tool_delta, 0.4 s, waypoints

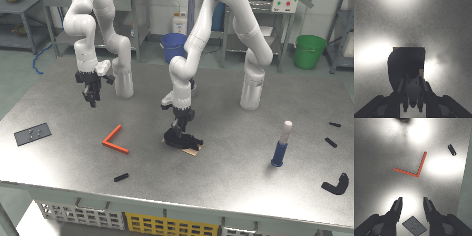R -329 747 1021, 0 100 -1, -16 -1 -99, 43. L 20 909 1017, 0 100 0, 51 0 86, 33. Camera 978, 0 64 77, 100 0 0

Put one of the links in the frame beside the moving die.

R504505504500500497500 L464509461500500500500
